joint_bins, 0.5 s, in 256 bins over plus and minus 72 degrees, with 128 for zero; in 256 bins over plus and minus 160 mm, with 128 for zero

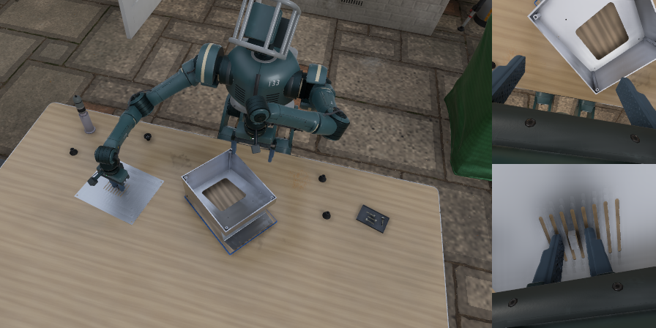R joints 50 49 -34 67 -122 100 15, 518 -461 15, -1 -1 -100, -21 -98 1, 26. L joints 111 15 -74 74 -75 116 -115, 464 56 348, 0 0 -100, 0 -100 0, 110. Torso joints 293. Base. Camera 1210 154 1332, -58 -9 -81, -23 97 6

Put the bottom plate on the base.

128 128 128 128 128 128 128 1 128 128 128 128 128 128 128 255 128 128 128 128
